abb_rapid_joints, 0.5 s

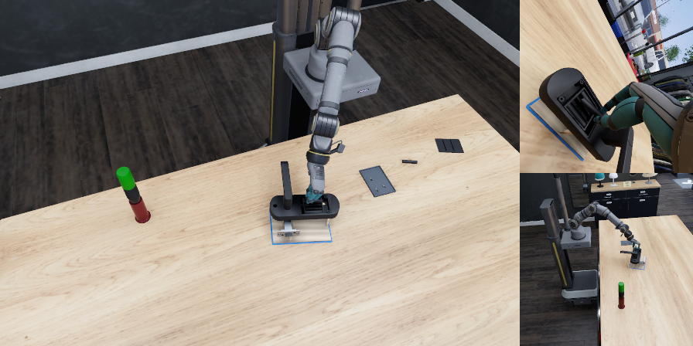R joints 22 46 -11 77 3 19 -17, 577 -311 867, -8 -27 -96, 96 -30 0, 0, tips 13 31 105, 13 50 106, 6 37 56. Torso joints 504. Base. Camera 1122 -670 1789, -58 22 -79, 35 94 0
MoveAbsJ [21.8,45.5,-11.2,76.8,2.6,18.6,-17.5], vmax, fine, tool0;
g_MoveTo 0.0;
Set_thumb [12.9,30.9,105.1];
Set_index [13.0,50.1,106.1];
Set_middle [5.7,36.6,56.0];
Set_torso [503.9];
Set_base [0.0,0.0,0.0];

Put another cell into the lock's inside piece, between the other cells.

MoveAbsJ [21.8,45.8,-11.2,76.9,2.7,18.2,-17.4], vmax, fine, tool0;
Set_thumb [12.8,38.4,103.0];
Set_index [13.9,42.9,103.8];
Set_middle [5.7,36.6,56.3];
Set_base [0.0,0.2,0.0];
